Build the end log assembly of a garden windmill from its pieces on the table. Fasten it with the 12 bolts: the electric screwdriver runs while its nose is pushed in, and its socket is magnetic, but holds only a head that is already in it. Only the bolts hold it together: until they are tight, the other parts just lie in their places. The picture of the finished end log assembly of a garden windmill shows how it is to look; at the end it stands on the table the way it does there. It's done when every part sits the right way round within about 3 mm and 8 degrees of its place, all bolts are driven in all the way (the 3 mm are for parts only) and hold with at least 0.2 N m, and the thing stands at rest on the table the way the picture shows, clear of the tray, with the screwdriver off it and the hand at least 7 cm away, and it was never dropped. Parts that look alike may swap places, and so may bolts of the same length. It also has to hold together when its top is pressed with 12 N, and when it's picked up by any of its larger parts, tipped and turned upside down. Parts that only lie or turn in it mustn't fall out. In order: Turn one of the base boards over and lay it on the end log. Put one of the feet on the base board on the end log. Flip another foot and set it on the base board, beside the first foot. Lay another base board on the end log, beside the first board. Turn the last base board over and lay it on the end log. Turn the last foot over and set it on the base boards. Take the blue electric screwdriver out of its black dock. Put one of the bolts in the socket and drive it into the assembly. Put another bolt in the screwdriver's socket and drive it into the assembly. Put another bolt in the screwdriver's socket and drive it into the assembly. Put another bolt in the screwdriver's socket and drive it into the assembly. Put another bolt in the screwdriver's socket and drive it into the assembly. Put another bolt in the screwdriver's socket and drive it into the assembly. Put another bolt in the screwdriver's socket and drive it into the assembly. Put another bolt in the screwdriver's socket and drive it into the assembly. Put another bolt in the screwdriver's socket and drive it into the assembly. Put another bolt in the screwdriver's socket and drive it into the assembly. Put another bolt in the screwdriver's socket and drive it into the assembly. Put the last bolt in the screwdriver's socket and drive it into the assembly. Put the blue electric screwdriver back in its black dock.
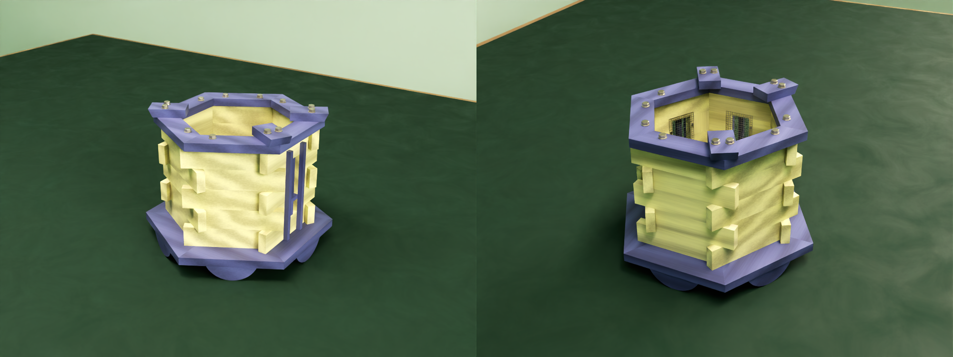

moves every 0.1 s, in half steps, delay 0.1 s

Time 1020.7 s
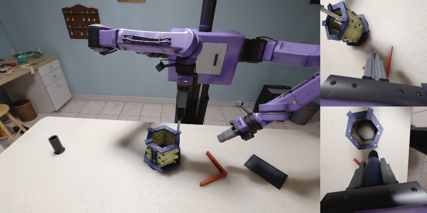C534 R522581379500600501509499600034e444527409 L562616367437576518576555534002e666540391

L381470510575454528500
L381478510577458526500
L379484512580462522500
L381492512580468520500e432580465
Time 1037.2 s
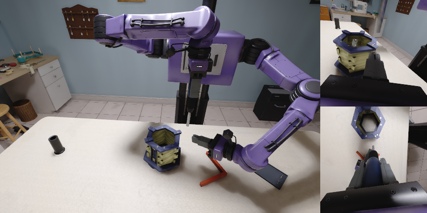C534 R532567373500600501508499600034e454519404 L537618368423518561562500579002e640568378

R533528485
R515516492
R507508497
hold
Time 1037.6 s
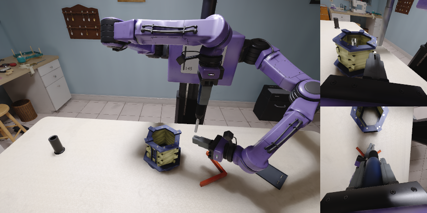C534 R539572369500600501508499600034e461521400 L538619368423518561562500578002e640568378

hold
hold
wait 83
R498502502
R494508501
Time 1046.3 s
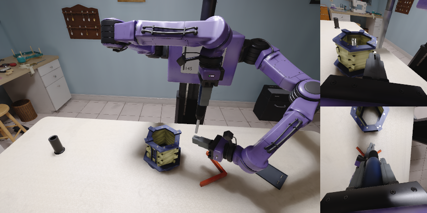C534 R540572369501600501509499600034e461522399 L538619368423518561562500578002e640568378

R492514499
R492520499
R494520499
R498520502 L502498500
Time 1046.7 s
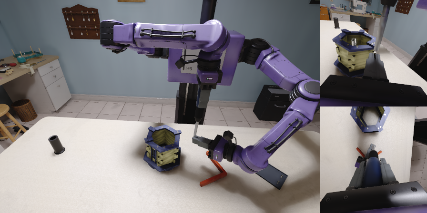C534 R538575369501600501509499600034e460523399 L538619368423518561562500578002e640568378

R498516502
R500516502
R500514502 L498496502503500505500
R500514502 L498494502508500511500
